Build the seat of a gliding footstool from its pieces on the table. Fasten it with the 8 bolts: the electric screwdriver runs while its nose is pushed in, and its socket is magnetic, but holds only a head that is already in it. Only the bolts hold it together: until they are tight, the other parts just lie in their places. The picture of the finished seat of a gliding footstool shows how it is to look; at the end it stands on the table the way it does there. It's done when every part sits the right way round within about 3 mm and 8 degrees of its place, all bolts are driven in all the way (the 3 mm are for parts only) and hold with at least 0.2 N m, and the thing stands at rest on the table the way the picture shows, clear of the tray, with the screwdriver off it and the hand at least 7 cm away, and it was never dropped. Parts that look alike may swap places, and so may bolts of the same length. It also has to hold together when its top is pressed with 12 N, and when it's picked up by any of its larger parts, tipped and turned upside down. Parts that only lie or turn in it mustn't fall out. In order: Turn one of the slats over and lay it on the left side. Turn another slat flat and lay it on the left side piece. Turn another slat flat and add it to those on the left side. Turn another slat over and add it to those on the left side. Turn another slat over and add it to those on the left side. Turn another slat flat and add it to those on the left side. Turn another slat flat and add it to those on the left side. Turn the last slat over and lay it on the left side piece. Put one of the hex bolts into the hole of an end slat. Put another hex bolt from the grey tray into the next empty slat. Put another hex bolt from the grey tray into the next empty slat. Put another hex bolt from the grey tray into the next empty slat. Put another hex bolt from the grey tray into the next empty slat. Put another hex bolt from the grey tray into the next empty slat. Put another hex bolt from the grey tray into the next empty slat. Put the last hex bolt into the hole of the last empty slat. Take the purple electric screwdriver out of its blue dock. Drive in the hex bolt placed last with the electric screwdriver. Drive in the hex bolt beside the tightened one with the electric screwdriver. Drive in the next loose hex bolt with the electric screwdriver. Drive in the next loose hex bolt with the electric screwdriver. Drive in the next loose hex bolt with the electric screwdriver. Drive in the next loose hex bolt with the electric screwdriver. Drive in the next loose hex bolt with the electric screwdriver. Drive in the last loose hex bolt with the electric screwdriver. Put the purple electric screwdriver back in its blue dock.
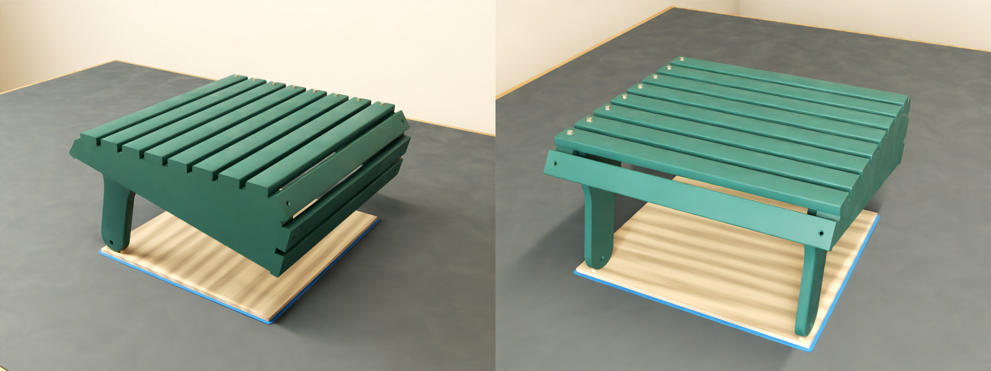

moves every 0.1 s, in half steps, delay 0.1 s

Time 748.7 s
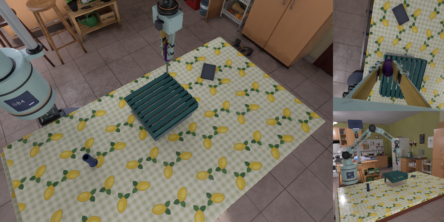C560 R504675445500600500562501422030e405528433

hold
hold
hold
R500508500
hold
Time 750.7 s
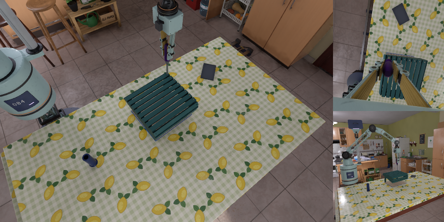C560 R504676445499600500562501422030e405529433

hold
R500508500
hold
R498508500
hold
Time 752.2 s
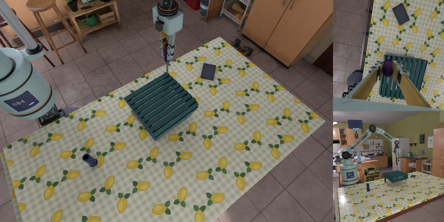C560 R504676445499600500562501422030e405529433

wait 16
R500506500
R500492498
R499476494
R487468472
R473464447
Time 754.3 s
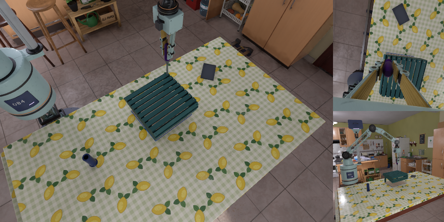C560 R504673444499600500562501422030e403526431

R460476421
R453490409
R454498403
R458498399
R464500398
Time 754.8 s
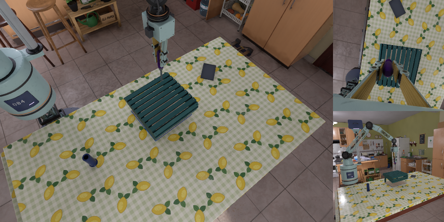C560 R493669421501600501562501422030e395517417

R469500396
R469498396
R471498396
R477496395
R481498395
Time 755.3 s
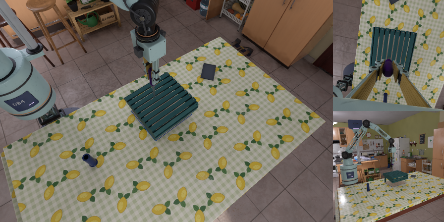C560 R485669392500600502562501422030e390514402

R481498395
R479496395498502502500
R473496395
R462498398
R448500406
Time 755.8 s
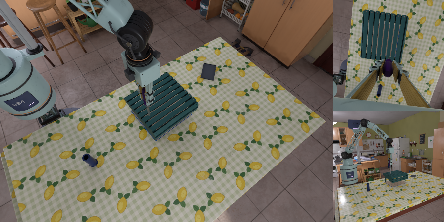C560 R478669363499600502562502421030e387514387

R434500419
R421498433498500502500
R407498446
R399498463
R392498477
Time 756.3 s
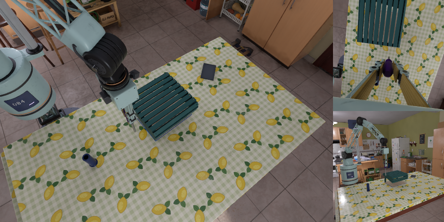C560 R458669344500600502562501421030e374507378

R391500481
R394504479
R394512475
R396518471
R401526462502500504500
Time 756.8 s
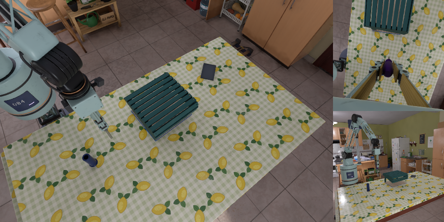C560 R431671338500600501562501421030e361499375

R408530456
R417534451
R425538450
R438536455
R451532467
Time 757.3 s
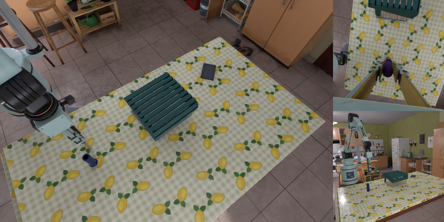C560 R405681324500600503562502421030e353500362

R472528481
R487526491
R496514498
hold
hold
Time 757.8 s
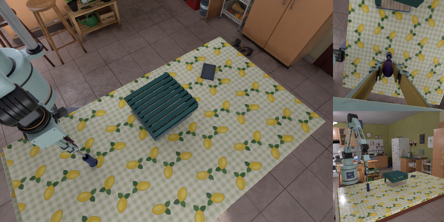C560 R400687320499600502562502421030e354502358

hold
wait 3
R500500500
hold
hold
hold
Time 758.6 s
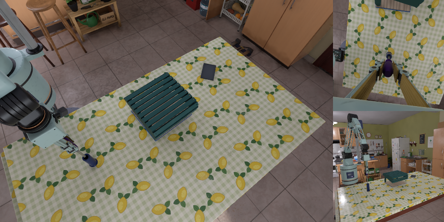C560 R400687320499600502562502421030e354502358

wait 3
R500506500
R500520500
R500538500
R500554500
R500566500
R500574500
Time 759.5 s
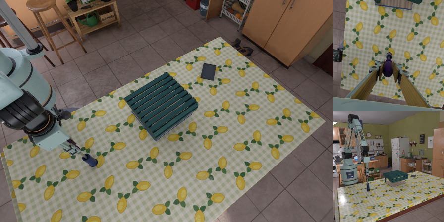C560 R400697320498600502562503421030e361509352

R500570500
R500560500
R500544500
R500532500
R500520500
